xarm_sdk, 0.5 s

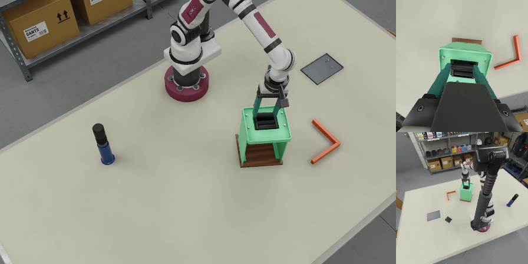R 379 30 976, -4 -6 -100, 54 84 -7, 54. Camera 899 -643 2135, -43 33 -84, 61 79 0
arm.set_servo_cartesian([378.9, 29.8, 975.9, -175.8, 0.3, 147.1])
arm.set_gripper_position(573)

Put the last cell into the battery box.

arm.set_servo_cartesian([379.2, 30.4, 970.7, -175.8, 0.3, 147.1])
arm.set_gripper_position(467)
